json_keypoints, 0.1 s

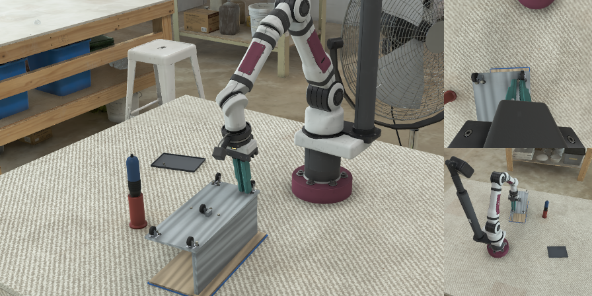R 326 -30 141, -19 -1 -98, -2 100 -1, 6. Camera 1475 824 887, -71 -57 -41, -61 79 -3
{"arm": {"points": [349.3, -28.1, 258.6, 326.5, -43.0, 141.0, 326.1, -16.9, 140.7]}}

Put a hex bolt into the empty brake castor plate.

{"arm": {"points": [349.1, -27.4, 256.7, 326.2, -40.9, 139.0, 326.1, -17.0, 138.7]}}
